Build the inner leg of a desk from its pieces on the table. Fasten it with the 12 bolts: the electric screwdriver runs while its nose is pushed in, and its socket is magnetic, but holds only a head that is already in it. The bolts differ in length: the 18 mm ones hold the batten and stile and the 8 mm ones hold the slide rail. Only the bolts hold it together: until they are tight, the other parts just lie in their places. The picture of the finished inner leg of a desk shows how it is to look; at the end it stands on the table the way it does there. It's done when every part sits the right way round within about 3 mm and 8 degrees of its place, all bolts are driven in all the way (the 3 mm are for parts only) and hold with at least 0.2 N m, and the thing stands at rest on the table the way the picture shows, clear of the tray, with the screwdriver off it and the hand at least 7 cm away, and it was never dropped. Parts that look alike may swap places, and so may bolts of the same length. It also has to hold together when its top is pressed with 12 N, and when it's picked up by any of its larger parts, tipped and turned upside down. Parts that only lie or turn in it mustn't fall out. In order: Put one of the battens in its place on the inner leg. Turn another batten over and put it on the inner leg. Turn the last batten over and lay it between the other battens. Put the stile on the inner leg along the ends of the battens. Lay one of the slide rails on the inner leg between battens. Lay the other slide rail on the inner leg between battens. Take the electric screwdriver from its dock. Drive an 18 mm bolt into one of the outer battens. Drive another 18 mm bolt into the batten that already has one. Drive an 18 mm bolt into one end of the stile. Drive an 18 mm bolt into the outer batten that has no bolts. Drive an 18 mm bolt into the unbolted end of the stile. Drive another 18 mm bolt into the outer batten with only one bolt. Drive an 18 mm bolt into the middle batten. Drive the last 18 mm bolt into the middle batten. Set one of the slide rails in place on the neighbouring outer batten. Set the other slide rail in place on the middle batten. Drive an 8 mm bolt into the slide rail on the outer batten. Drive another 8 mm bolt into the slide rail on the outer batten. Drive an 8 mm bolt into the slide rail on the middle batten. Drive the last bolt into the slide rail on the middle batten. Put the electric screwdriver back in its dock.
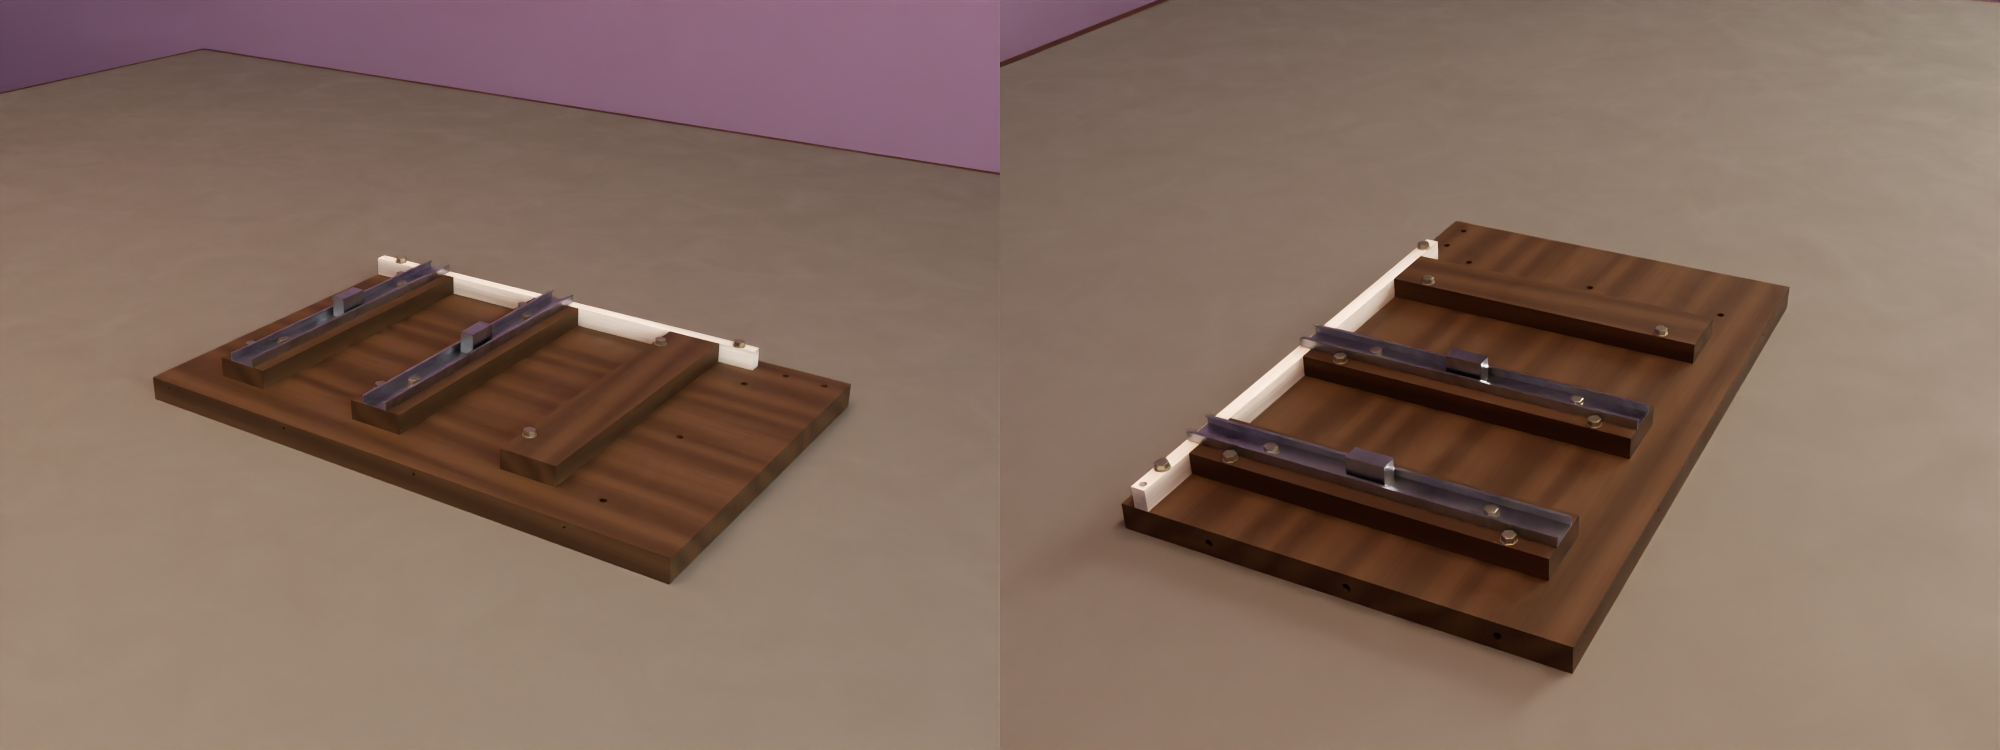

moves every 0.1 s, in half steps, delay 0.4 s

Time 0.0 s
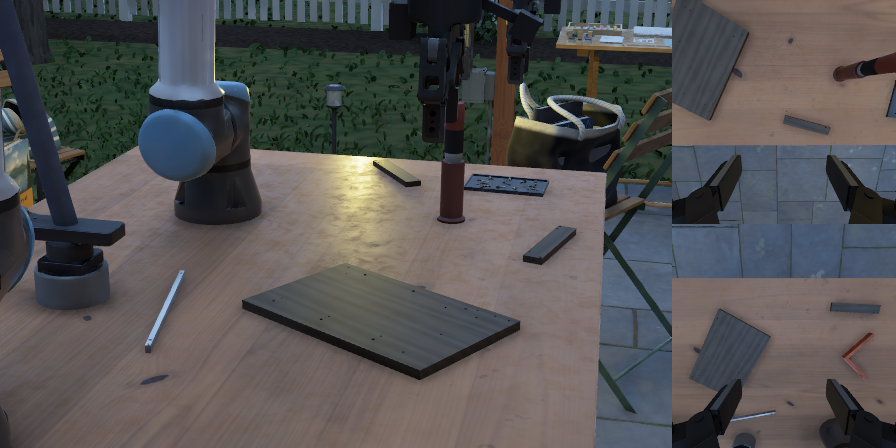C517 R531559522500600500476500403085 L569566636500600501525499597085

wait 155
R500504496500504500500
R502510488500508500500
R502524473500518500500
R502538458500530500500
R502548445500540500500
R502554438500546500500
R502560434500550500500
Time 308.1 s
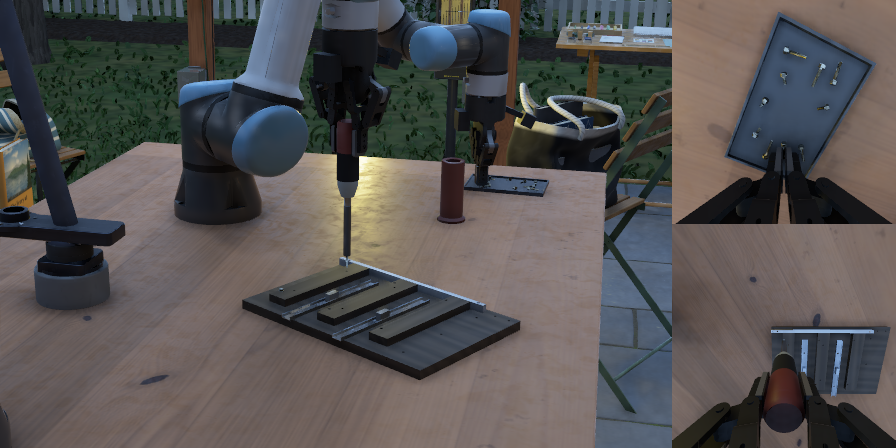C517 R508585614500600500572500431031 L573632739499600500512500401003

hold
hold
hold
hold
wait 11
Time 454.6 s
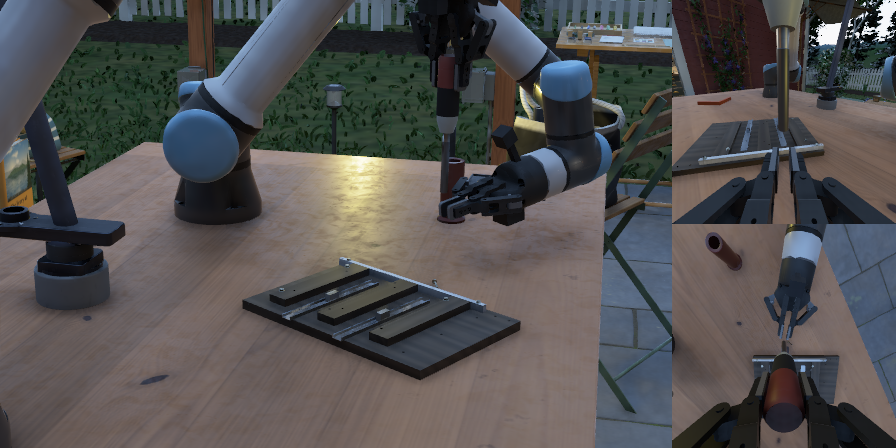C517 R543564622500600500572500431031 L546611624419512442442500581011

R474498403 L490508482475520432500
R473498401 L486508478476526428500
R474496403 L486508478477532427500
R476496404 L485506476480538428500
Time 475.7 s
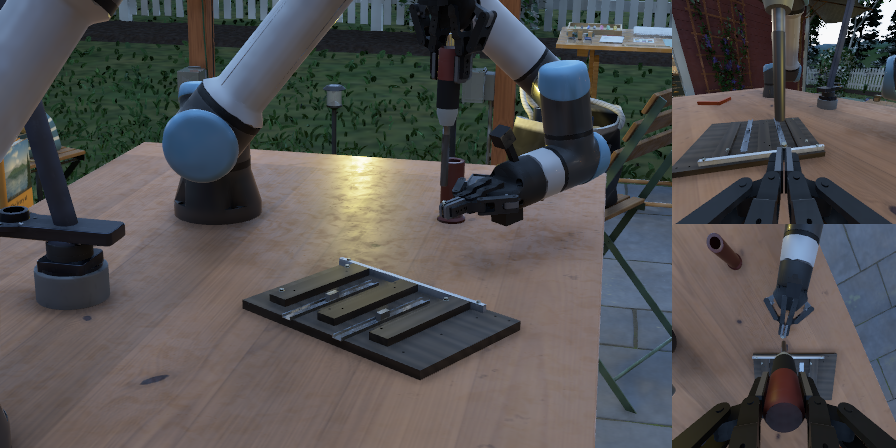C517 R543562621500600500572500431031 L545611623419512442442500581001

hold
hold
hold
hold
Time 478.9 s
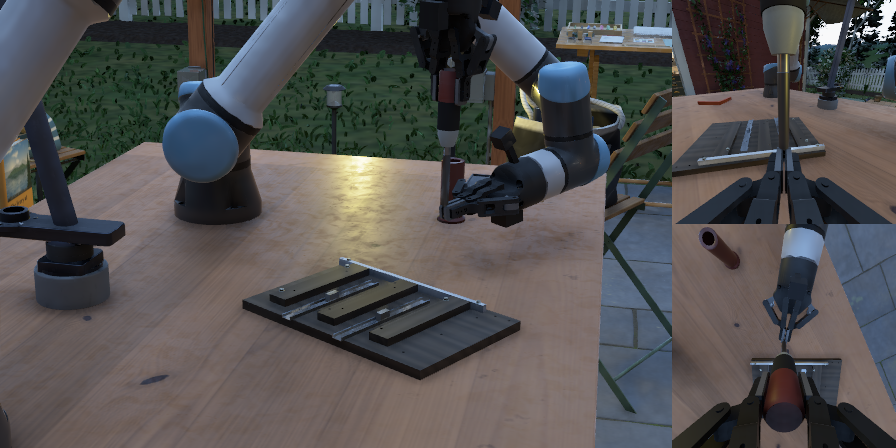C517 R544569622500600500572500431031 L545612623419512442442500581001

R500500500
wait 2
L500500500500502500514
L500500500500502500505
L500500500500500500500
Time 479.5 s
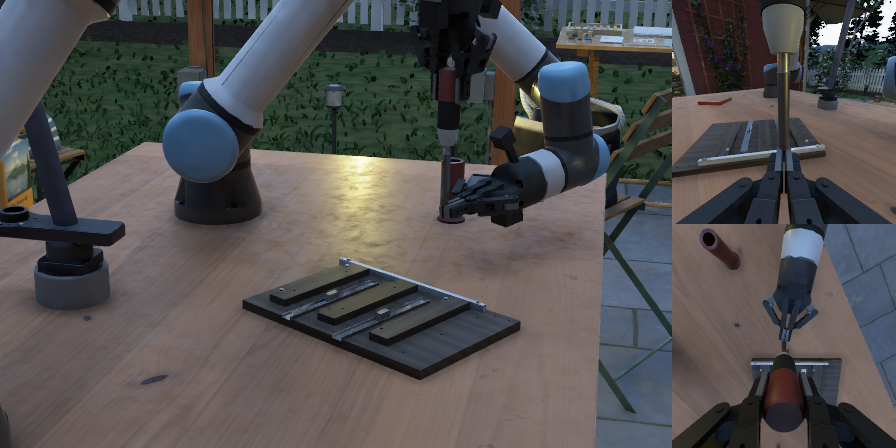C517 R544568622500600501572500431031 L545611623420512442441500581001

hold
hold
hold
hold
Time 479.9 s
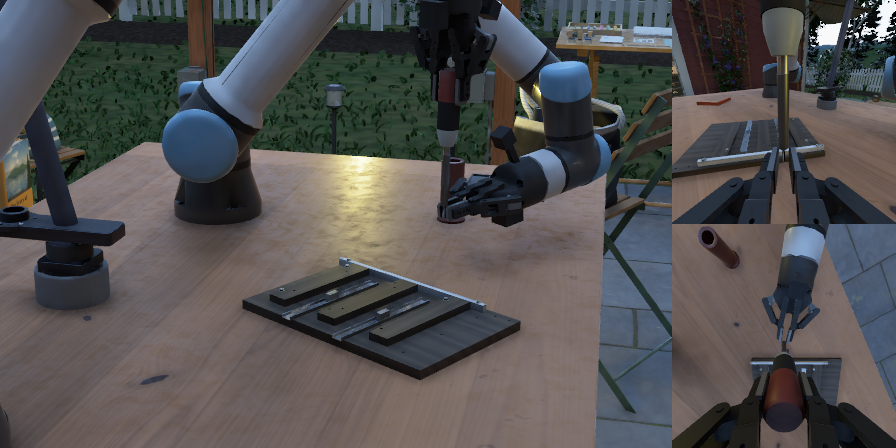C517 R543569622499600500572501431031 L545611623419512443442500582010

R500490500
R499482498
R499478498
R499480498
R500486500
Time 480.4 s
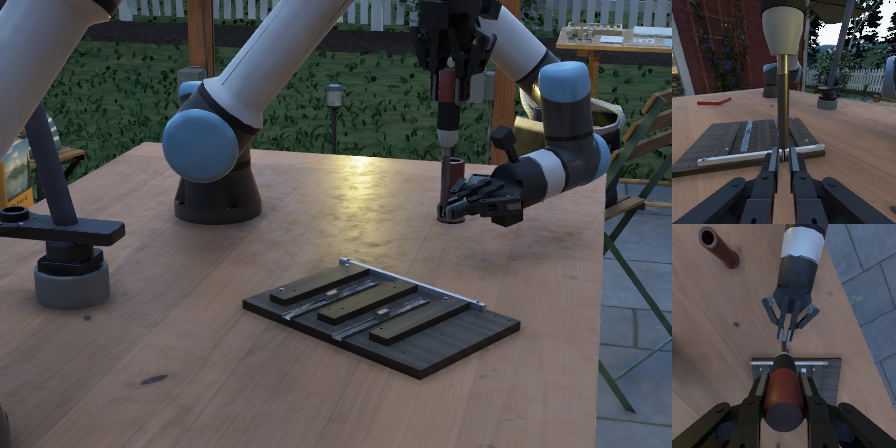C517 R544569622500600500572500431031 L545611623419512442442500581011

hold
hold
R500500500
hold
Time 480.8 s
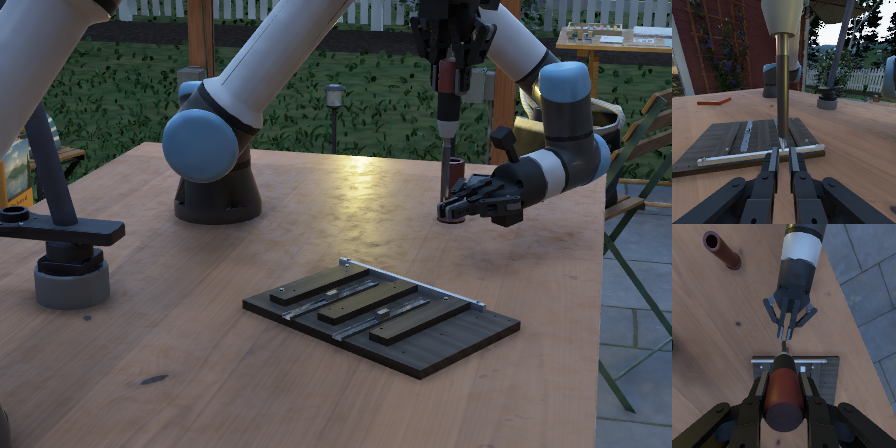C517 R543565622500600500572500431031 L545611623419512442442500581011

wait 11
L501498502
R500496500 L503498503
R497494493 L513498510
R492494482 L522500521501500497500
R488496466 L534500538500500489503
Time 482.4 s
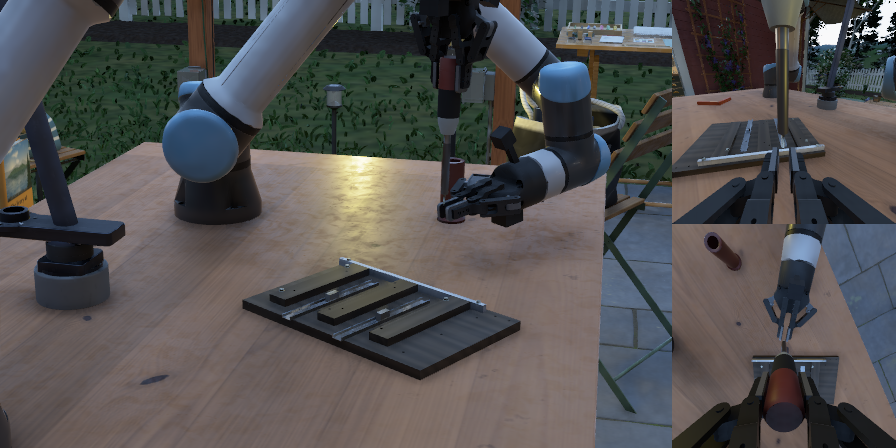C517 R544564622500600500572500431031 L545611623419512442442500581011

R479504446 L543502560502502480503
R474510429 L547504580504504470497
R469514418 L547508591505506461500
R466516416 L545508596505508456500
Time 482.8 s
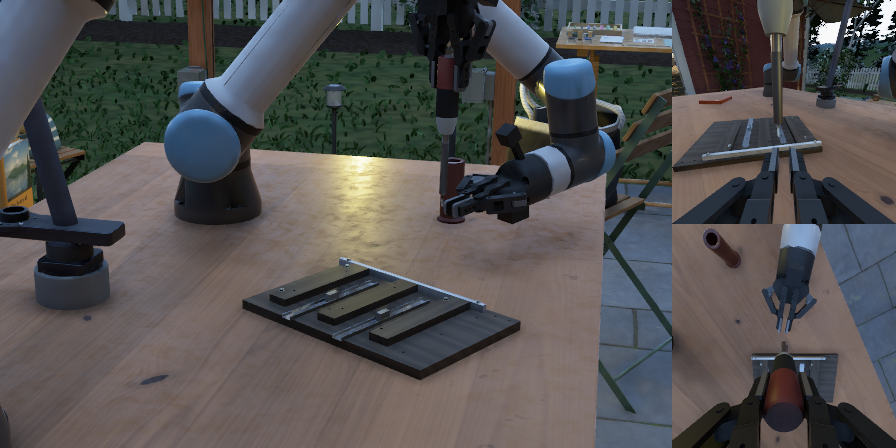C517 R542564619500600500572500431031 L549611627420514442442501581011

R464518415 L544508598506510454500
R465516417 L544510598506512454500
R465516417 L542510597508514453500
R464516415 L543508599509516455500
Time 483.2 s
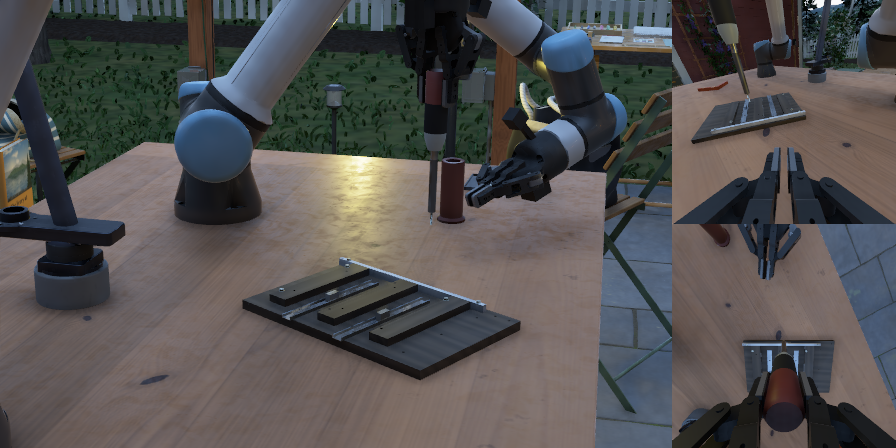C517 R537567603500600501572500431031 L559612644424534445446513583006

R465516417 L544506598511518454500
R467518418 L544508598512518456500
R469520418 L544508598513520455500
R474522429 L544512597514520457500
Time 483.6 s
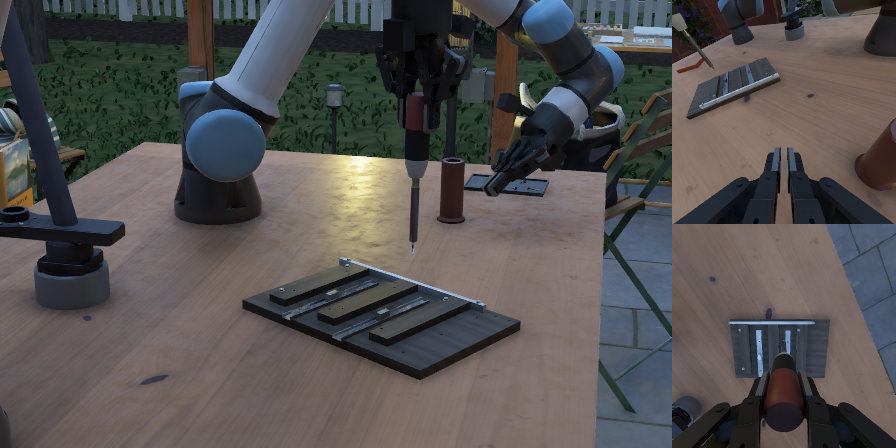C517 R529571585500600501572501431031 L568614666436560453459525588006

R481526445 L544508598515522459500
R488528466 L541510596518522460500
R493526483 L543508595519522459500
R498520494 L540508594518524462500
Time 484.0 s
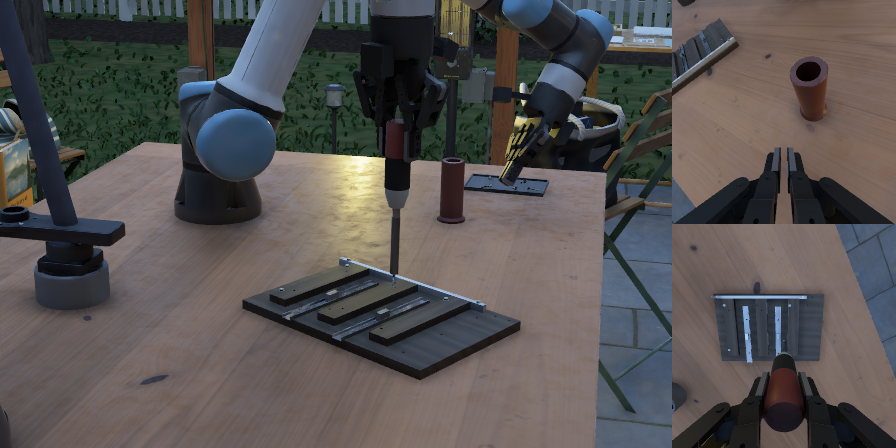C517 R522576567500600501572501431031 L578616688453581466480528594006

R500514500 L543508595520524461500
L541512587520522465500
R500500500 L537520571518520471500
L528526551515514478500
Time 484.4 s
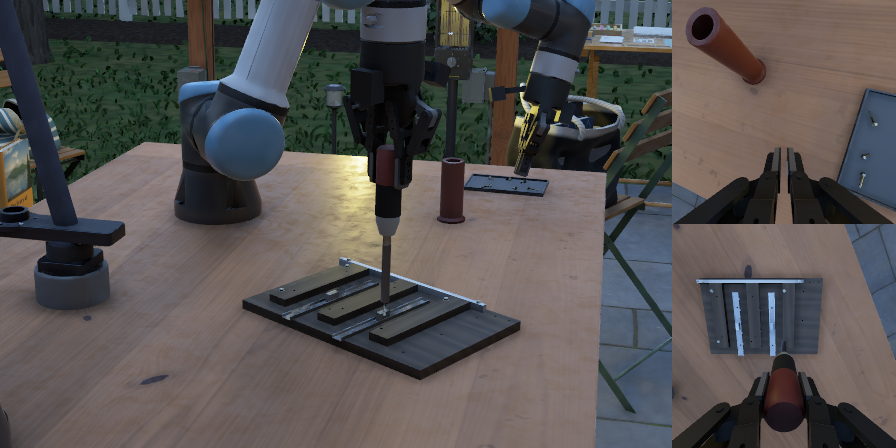C517 R520582561500600500572500431031 L587618708474595482502519598006

L515530530512508486500
L508528514506504493500
L502518506503502497500
L501510502
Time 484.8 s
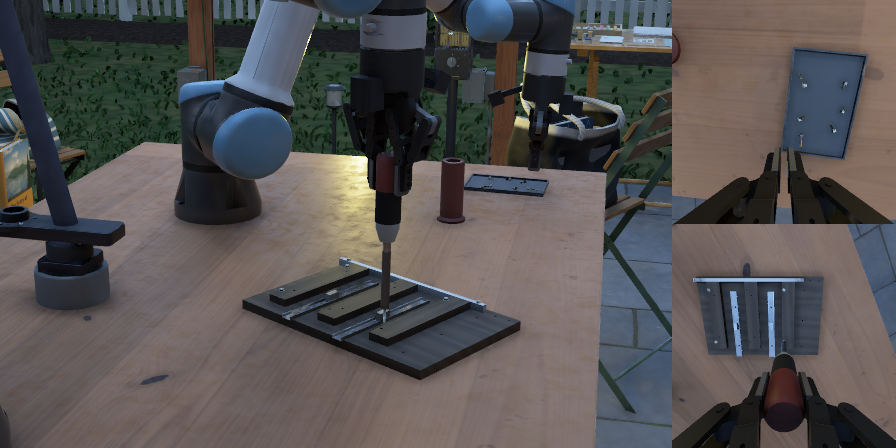C517 R520583561500600500572500431031 L595621726495600496520505598006

L500504500
hold
hold
hold
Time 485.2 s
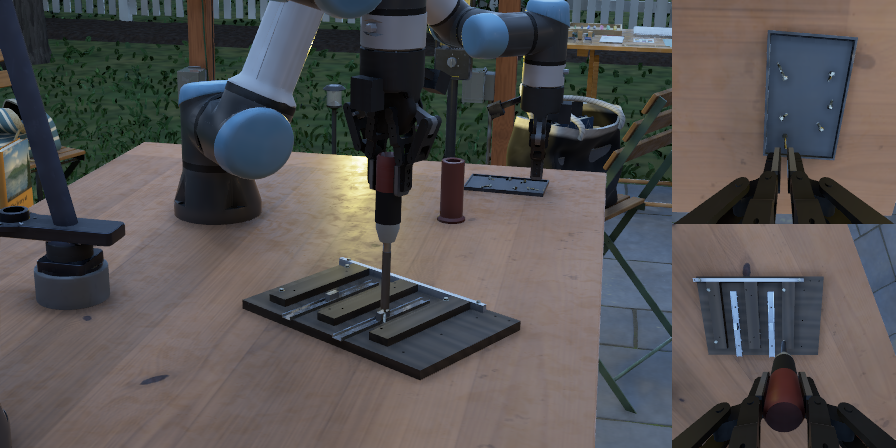C517 R520583561500600500572500431031 L597626729499600500523500597006

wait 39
L500500500500500500503
hold
hold
hold
hold
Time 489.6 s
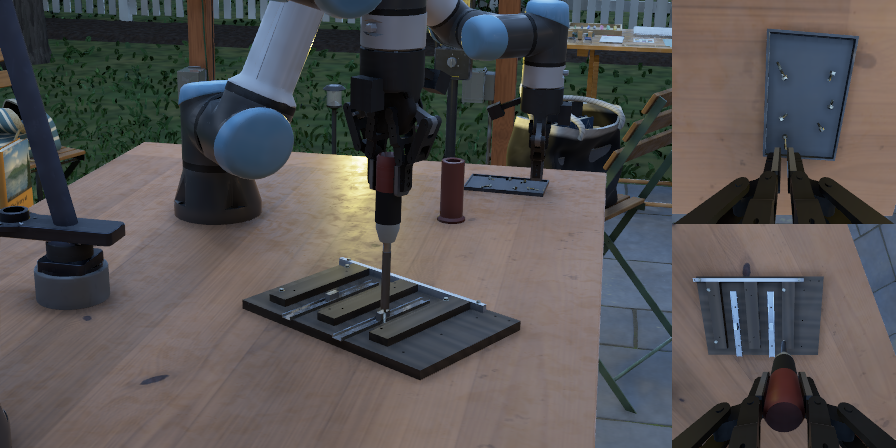C517 R520583561500600500572500431031 L597626729500600500523500597006

hold
L500500500500500500503
L500500500500500500503
L500500500500500500495
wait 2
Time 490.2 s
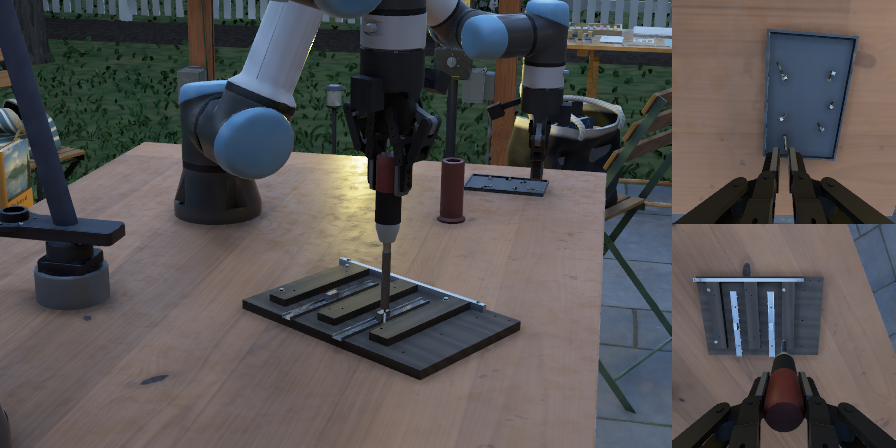C517 R520583561500600500572500431031 L597626729500600500523500597009

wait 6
L500502500499500492500
R497498499 L501508502494498476500
R497500497 L501514502492496466500
R496502495 L499518503492494466500
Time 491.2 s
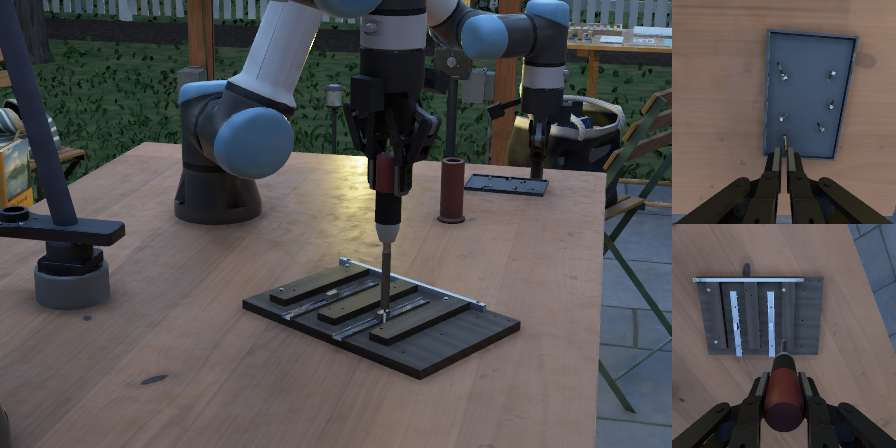C517 R520583561500600500572500431031 L597626729500600500523500597005

R496504495 L498516501494496476500
R497504497 L496514502497498488500
R500506500 L496510502502500504500
R500506500 L494508502505500522500
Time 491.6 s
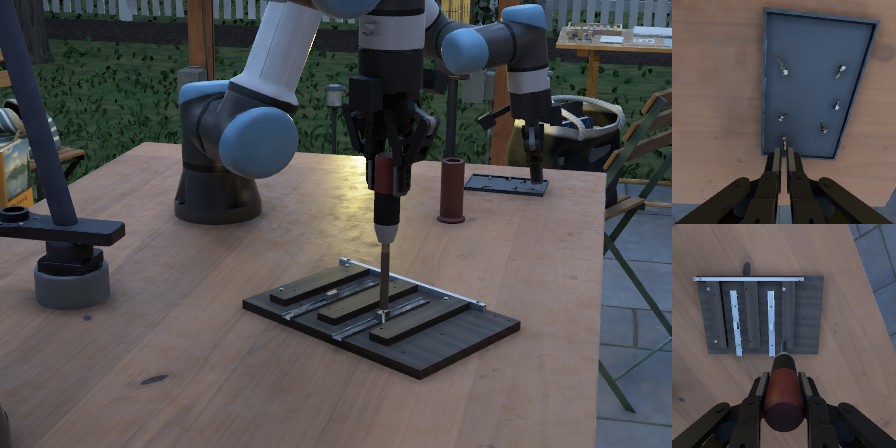C517 R519583560500600500572500431031 L597628729517599497521500598005

R500506500 L496504502507500532500
R500502500 L498502501507500532500
R498502501 L500502500505500526500
hold
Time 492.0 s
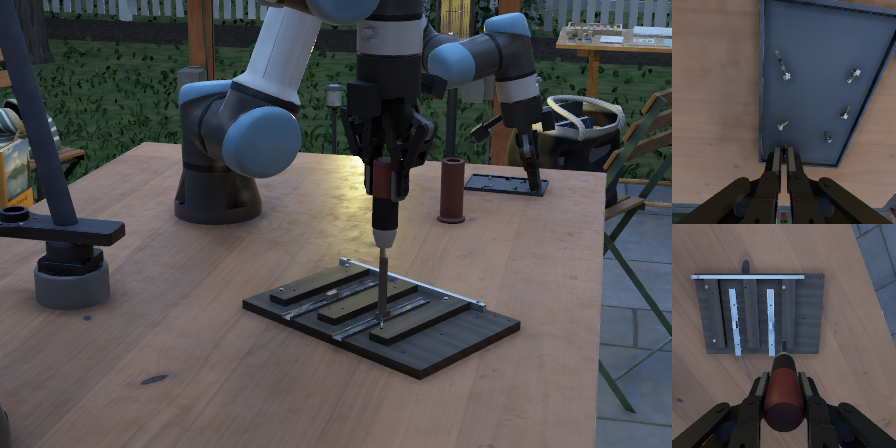C517 R519585560500600500572500431031 L596631730521598496520500598005

L502500499502500504500
L502500499
hold
hold
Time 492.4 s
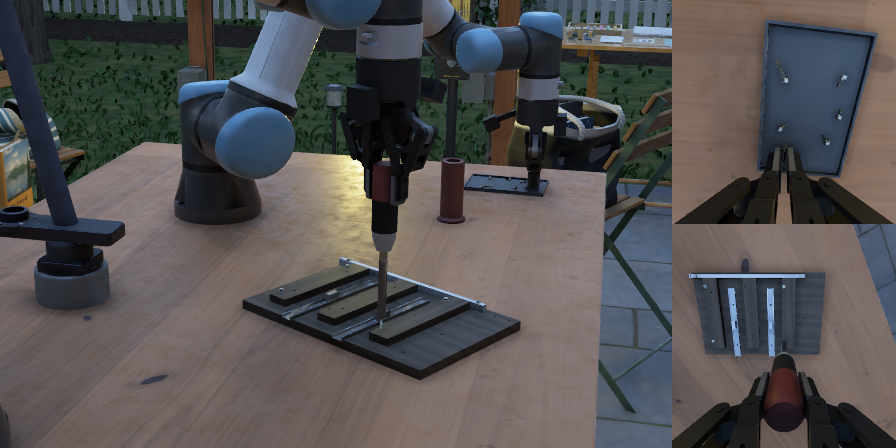C517 R519586560500600500572500431031 L596632730500600500520500598005

L500500500
hold
hold
hold
hold
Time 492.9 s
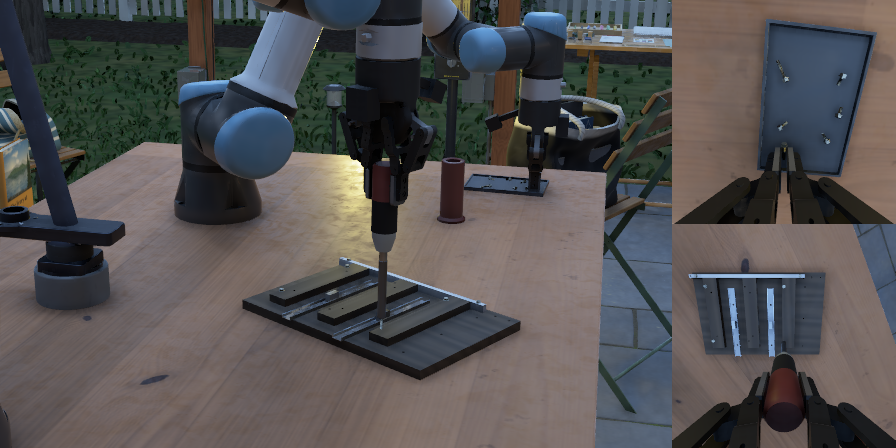C517 R519586560500600500572500431031 L596632730500600501520499598005

hold
hold
hold
hold
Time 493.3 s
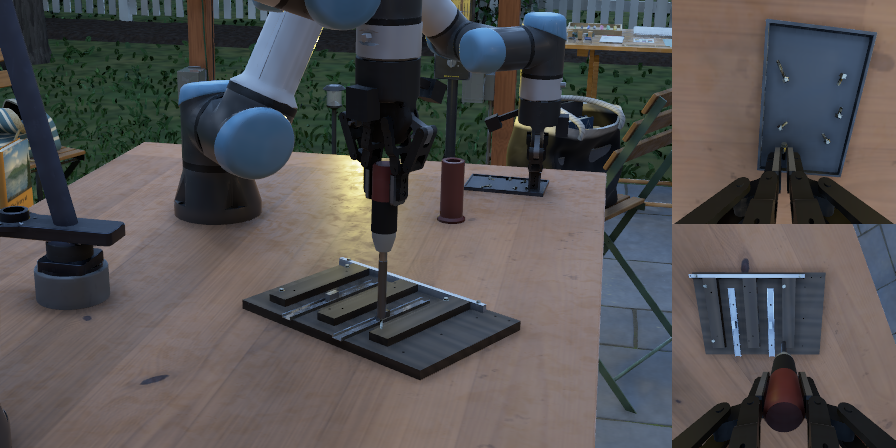C517 R519586560500600500572500431031 L596632730500600501520499598005

hold
R500500500 L500500500500500500495
R500502500
R500506500
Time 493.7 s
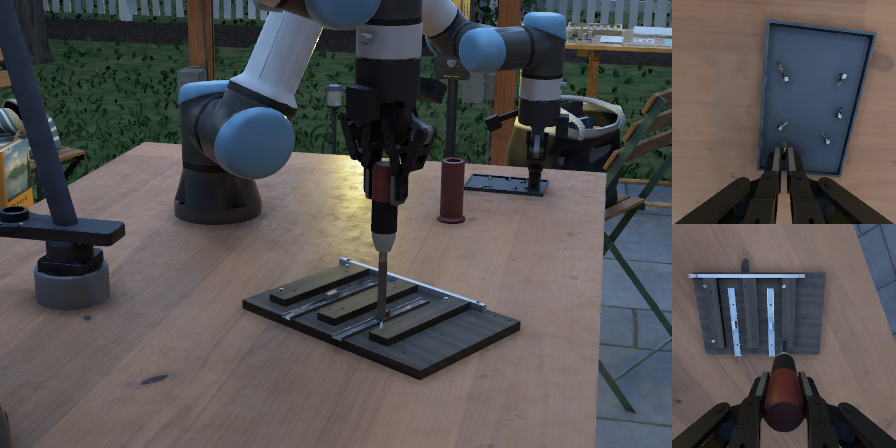C517 R519586560500600500572500431031 L596632730500600501520499598005

R500510500
R500512500
R500512500
R500514500
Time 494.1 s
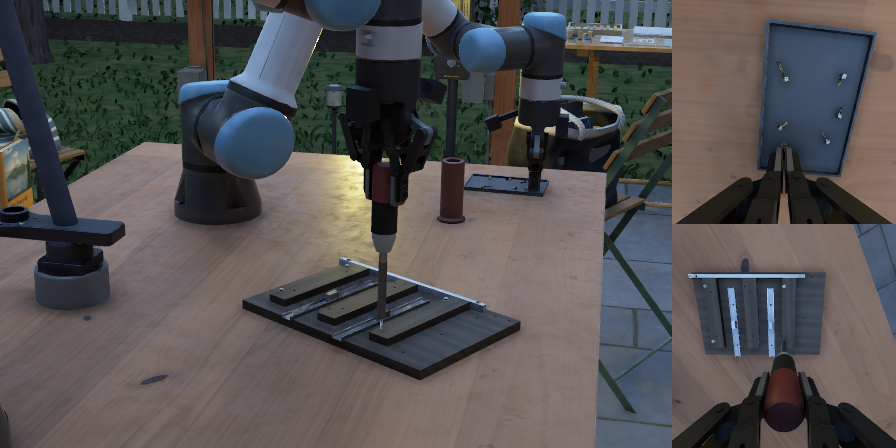C517 R519586560500600500572500431031 L596632730500600501520499598002

R500514500 L500498500
R500512500 L500490500
L500476500
L498464496
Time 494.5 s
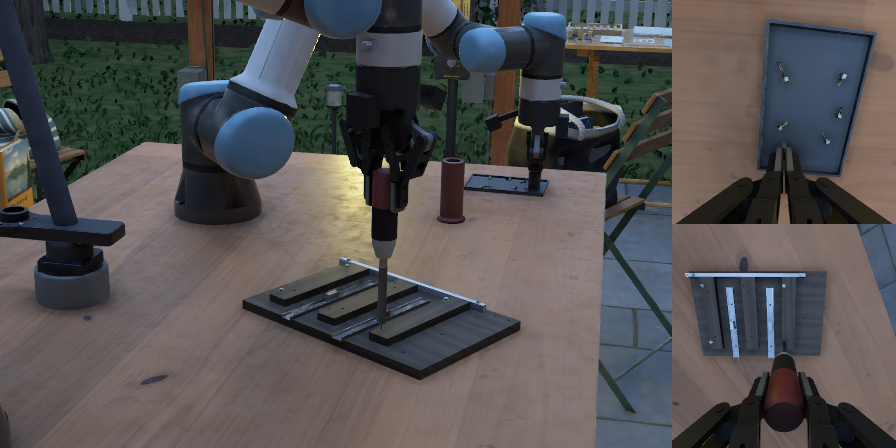C517 R519588560500600500572500431031 L596632730500600501520499598002

L496454491498498501500
L488452477495496504500
L476464454495492509500
L465480432495488513500
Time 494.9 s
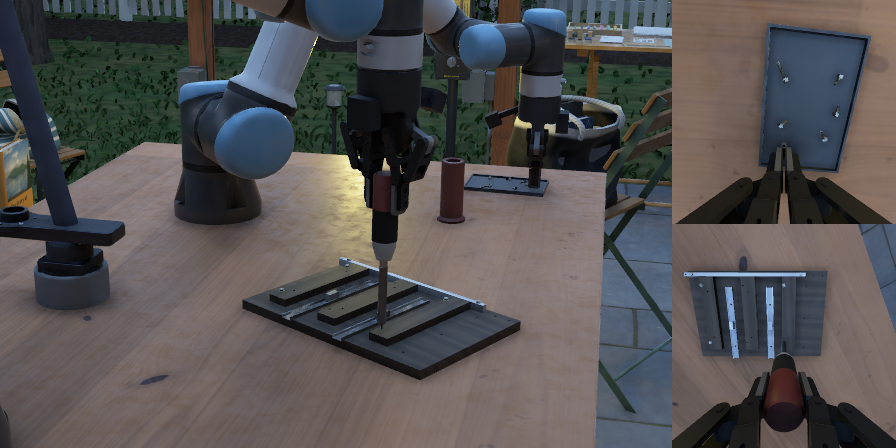C517 R519589560500600500572500431031 L596629730500600501520499598002

L455486419491484515500
L452490414489484515500
L452494408489484515500
R498510501 L453496409492484517500
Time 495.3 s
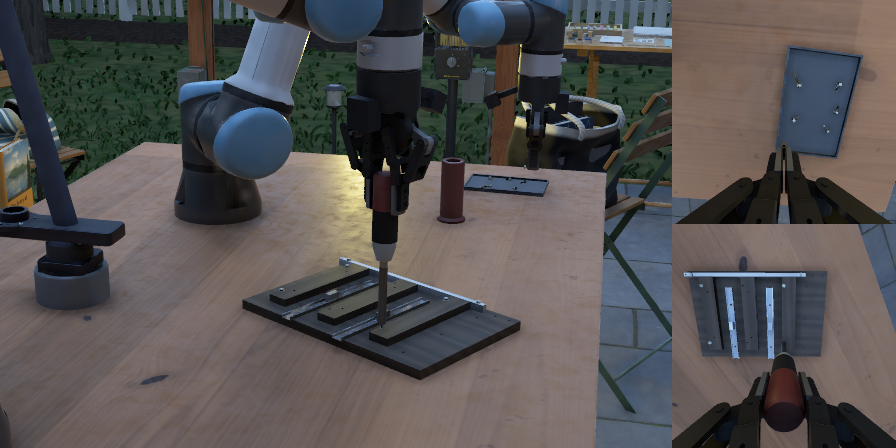C517 R519589560500600500572500431031 L593620724497600498517502599002

L455494410492484517500
R500510500 L458494411492484517500
L455498410493484518500
R499510498 L453500409493484518500
